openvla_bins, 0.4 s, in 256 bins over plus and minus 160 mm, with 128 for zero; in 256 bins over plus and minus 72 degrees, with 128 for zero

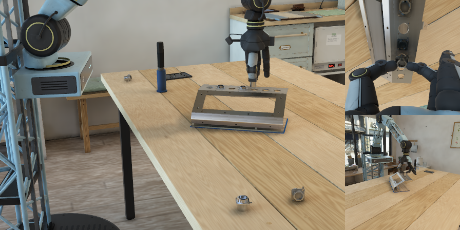R 288 -125 1784, 3 95 30, 29 -30 91, 21, tips 0 -25 158, 30 106 171, 0 19 160, -30 101 174. Camera 579, -3 -95 -31

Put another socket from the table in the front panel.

131 132 128 132 125 139 10 128 128 128 128 128 128 128 128 128 128 128 128
